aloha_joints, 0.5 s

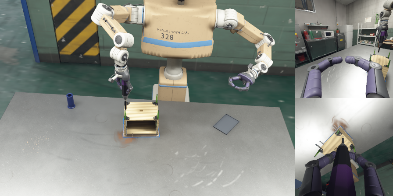R joints 120 28 -124 83 -73 35 -87, 430 -278 316, -10 8 -99, -66 -75 1, 27, tips 0 -26 145, 0 18 146. L joints -19 57 8 119 -17 19 144, 422 281 359, 71 -71 0, -71 -71 1, 5, tips 0 11 130, 0 -11 131. Torso joints 580. Base. Camera 1726 -138 1416, -75 -1 -66, -4 100 3
[-0.328, 0.999, 0.138, 2.082, -0.299, 0.325, 2.521, 0.04, 0.000, 0.011, 0.130, 0.000, -0.011, 0.131, 2.088, 0.480, -2.172, 1.451, -1.277, 0.608, -1.518, 0.21, 0.000, -0.026, 0.145, 0.000, 0.018, 0.146, 0.580, 0.000, 0.000, 0.000]

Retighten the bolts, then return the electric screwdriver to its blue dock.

[-0.329, 0.999, 0.138, 2.081, -0.299, 0.326, 2.521, 0.04, 0.000, 0.011, 0.130, 0.000, -0.011, 0.131, 2.086, 0.467, -2.177, 1.425, -1.277, 0.613, -1.530, 0.09, 0.000, 0.001, 0.135, 0.000, -0.020, 0.124, 0.580, 0.000, 0.000, 0.000]
